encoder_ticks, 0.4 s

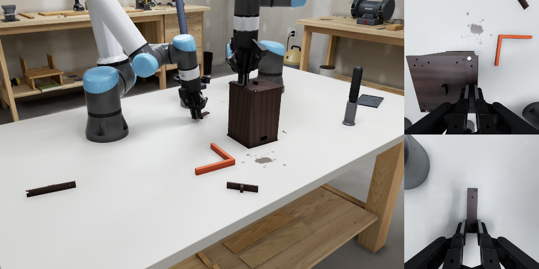R joints 43 -8 153 151 80 -57, 153 -93 39, -4 20 -98, 98 19 0, 18. L joints 43 15 90 106 90 36, 397 -81 228, 0 0 -100, -12 -99 0, 7. Camera 1212 -871 544, -72 55 -42, 61 79 0
2538,1957,3788,3769,2959,1397,18,2540,2220,3078,3250,3073,2462,7

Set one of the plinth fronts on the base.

2538,1957,3788,3769,2959,1397,0,2540,2219,3083,3255,3071,2462,21
